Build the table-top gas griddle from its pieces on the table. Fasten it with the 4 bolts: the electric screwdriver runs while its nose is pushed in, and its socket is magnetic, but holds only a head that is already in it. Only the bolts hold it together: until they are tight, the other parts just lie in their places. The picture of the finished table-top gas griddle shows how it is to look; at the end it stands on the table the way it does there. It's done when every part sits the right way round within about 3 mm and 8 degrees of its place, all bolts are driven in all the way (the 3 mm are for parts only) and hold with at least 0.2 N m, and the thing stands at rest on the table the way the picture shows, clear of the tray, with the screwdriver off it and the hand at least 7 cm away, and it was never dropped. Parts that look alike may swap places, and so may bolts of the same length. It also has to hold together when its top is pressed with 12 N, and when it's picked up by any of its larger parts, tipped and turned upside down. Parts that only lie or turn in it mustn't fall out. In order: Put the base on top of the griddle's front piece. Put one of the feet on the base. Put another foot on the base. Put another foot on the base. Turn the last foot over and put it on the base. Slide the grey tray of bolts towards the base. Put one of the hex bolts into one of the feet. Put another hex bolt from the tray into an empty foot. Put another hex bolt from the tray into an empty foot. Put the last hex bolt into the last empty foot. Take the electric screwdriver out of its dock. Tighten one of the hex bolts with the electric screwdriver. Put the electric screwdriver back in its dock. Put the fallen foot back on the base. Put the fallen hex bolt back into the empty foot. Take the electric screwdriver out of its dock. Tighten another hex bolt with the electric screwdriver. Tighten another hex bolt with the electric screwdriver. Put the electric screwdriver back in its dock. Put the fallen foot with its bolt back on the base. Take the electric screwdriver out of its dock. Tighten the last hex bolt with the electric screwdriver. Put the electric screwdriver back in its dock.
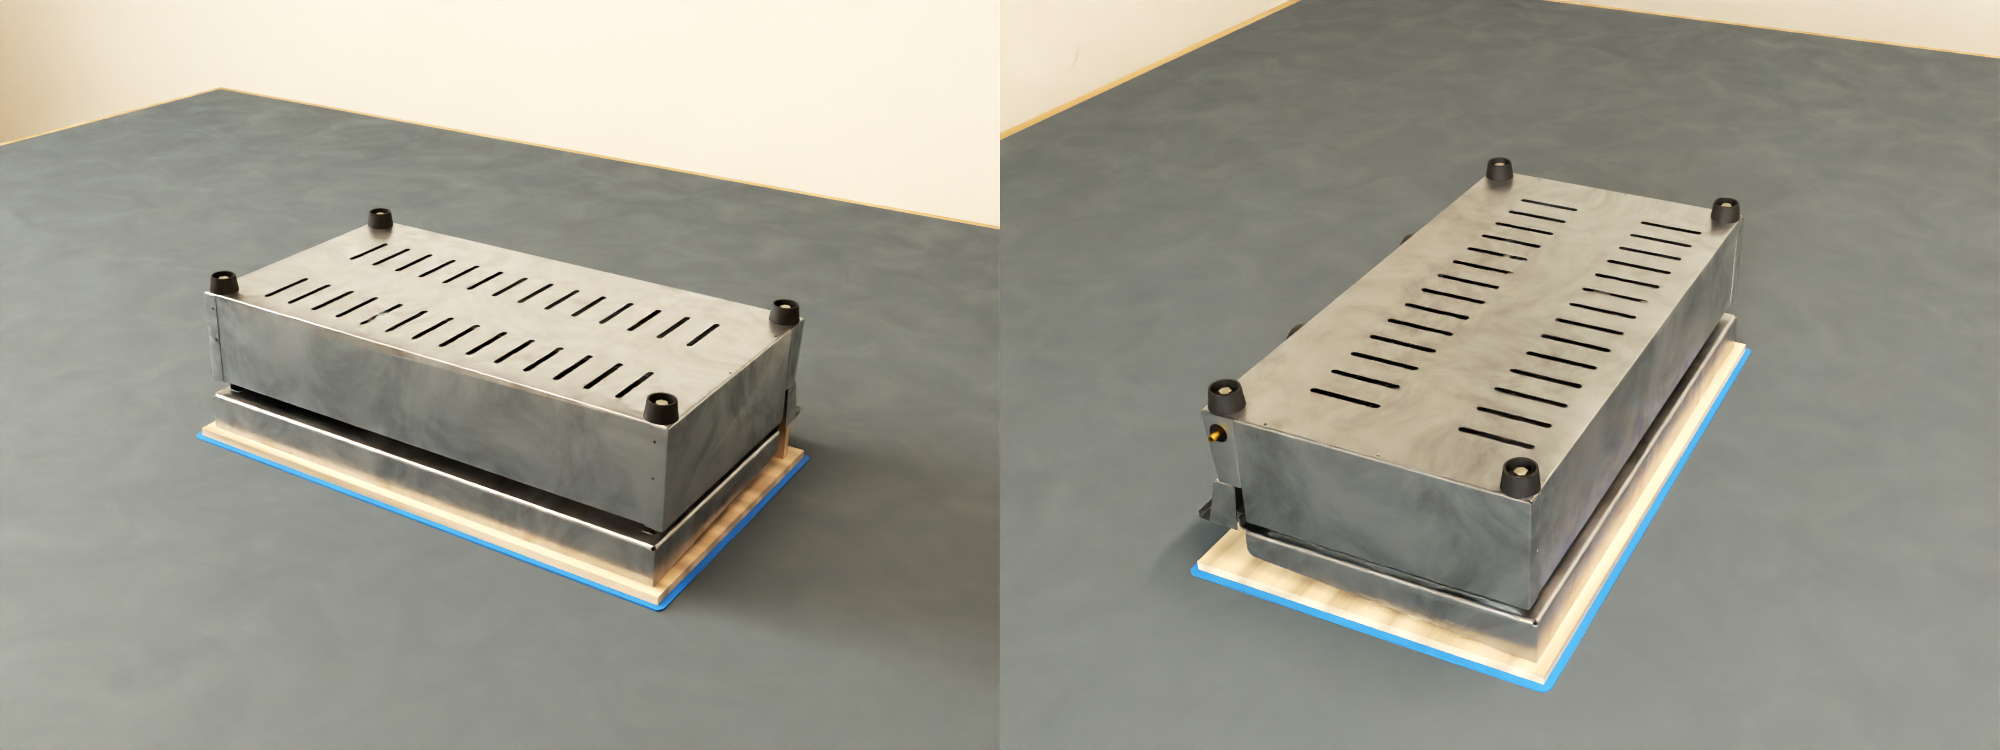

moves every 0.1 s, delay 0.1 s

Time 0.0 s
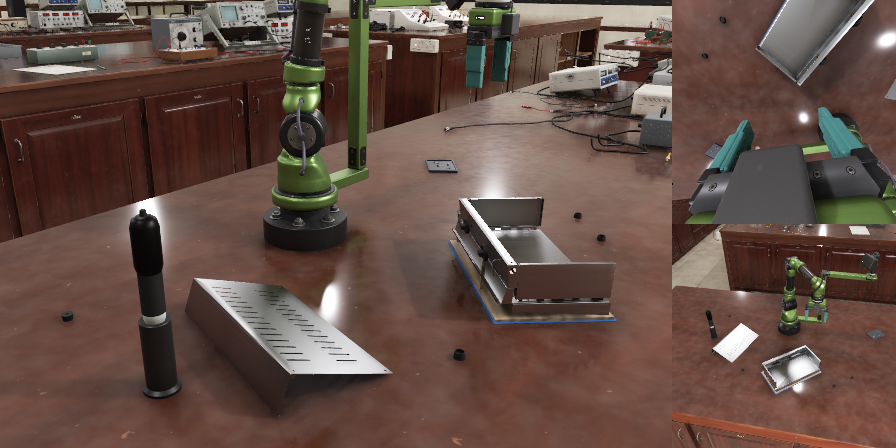C521 R570545549500600500439500421094e492491551

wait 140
R500500500500500500460
R499500499500500500460
R498501497500501500460
R494503490500504500500
R487507480500508500500
R480511469500512500460
R475514462499515499460
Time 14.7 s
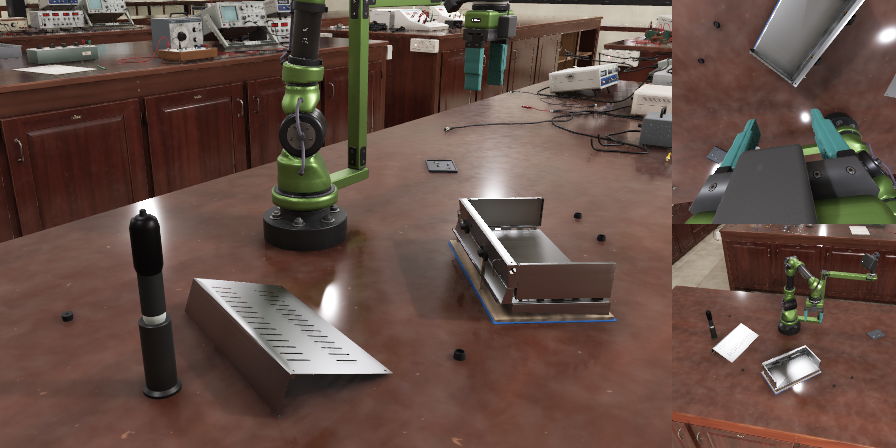C521 R566548543500600500433500426060e487490551

R473515458499517499460
R472515457499517500460
R472515457499517500470
R472515457499517500500
R472515456499518500500
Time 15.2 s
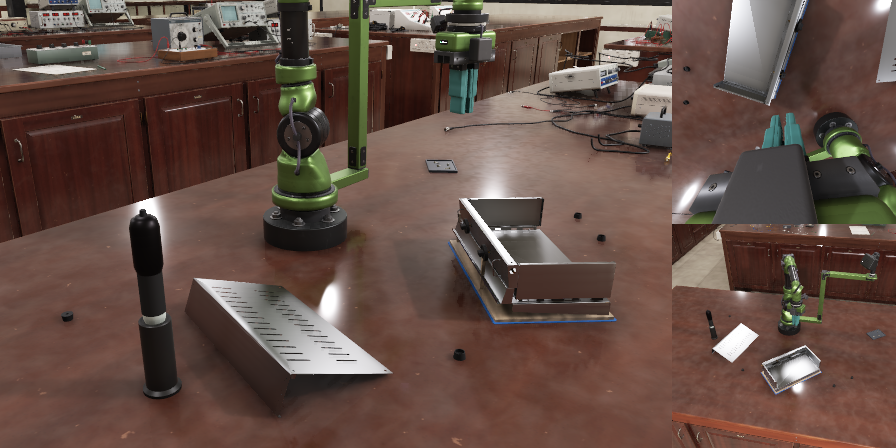C521 R552556520501600499413500450000e479491552

R472515455499517500500
R472515456499517500500
R472516457499517500500
R472515457499517500500
R472515456499517500500
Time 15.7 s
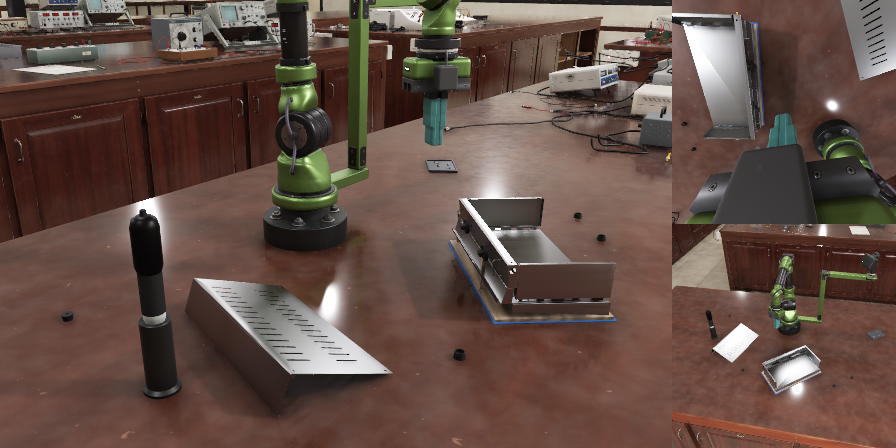C521 R537564497501600497402500480000e481490550

R472515456499517500500
R473515457499517500500
R473515457498517501500
R472515457498517501500
R471515457498517500500
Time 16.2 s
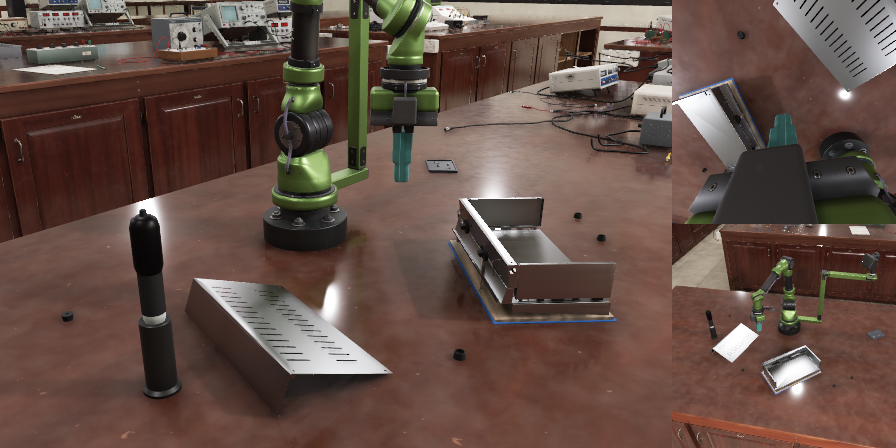C521 R522572473499600496401500512000e492491542

R471515457499517500500
R472515457499517500500
R472515456499517500500
R472515456498517501500
R472515456498517501500
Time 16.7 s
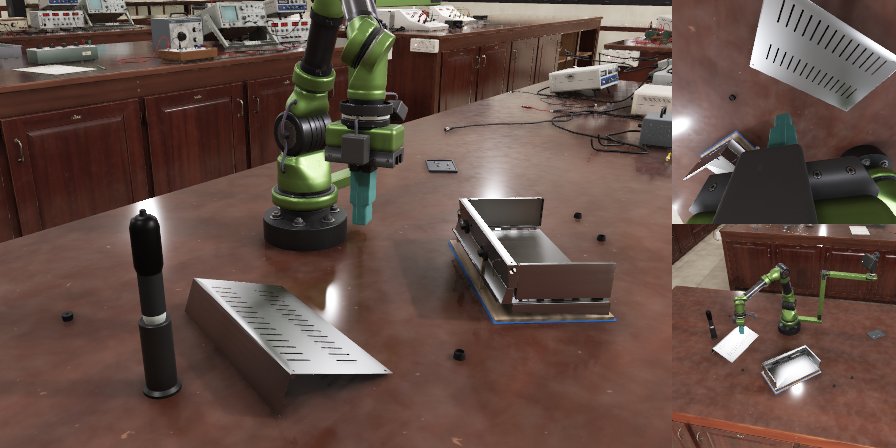C521 R507580450498600495409500542000e504498524

R472515457499517500500e513523460
R472515457499517500500
R473514457499517501500
R473514456499517501500
R473515458499517500500
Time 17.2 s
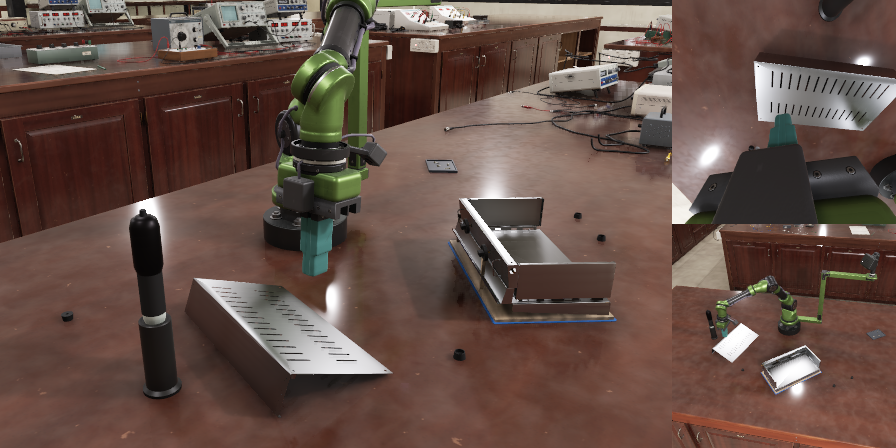C521 R492588427494600495427499568000e507513502

R474517460498516500500
R479518468498512500500
R486518477499508500500
R492514487499504500500
R497509494
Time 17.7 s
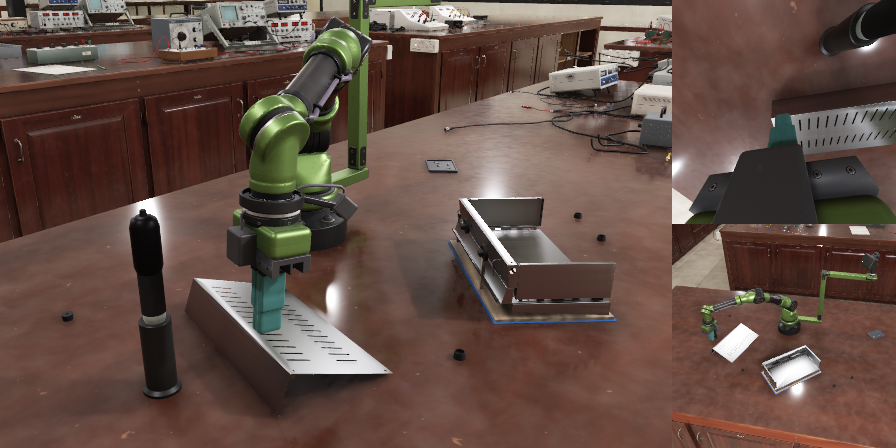C521 R480597410493600496444500583000e501528487

hold
R501501500500500500500
hold
R500500500
hold
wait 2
